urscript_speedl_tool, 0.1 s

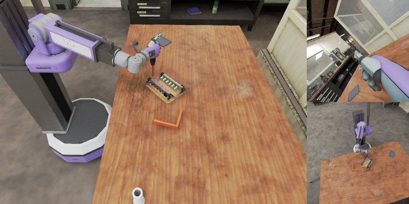R -12 619 1001, -15 10 98, 99 -2 15, 0, tips 65 95 80, 22 31 62, 6 27 63, -11 29 67, -27 37 73. Base. Camera 1655, 0 75 66, 100 0 0

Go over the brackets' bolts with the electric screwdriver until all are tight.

speedl(in_tool([-0.007, 0.110, -0.179, 0.00, 0.00, 0.00]), a=5)
rq_move(255)
set_thumb([0.000, 0.000, 0.000])
set_index([0.000, 0.000, 0.000])
set_middle([0.000, 0.000, 0.000])
set_ring([0.000, 0.000, 0.000])
set_little([0.000, 0.000, 0.000])
set_base([0.000, 0.000, 0.00])
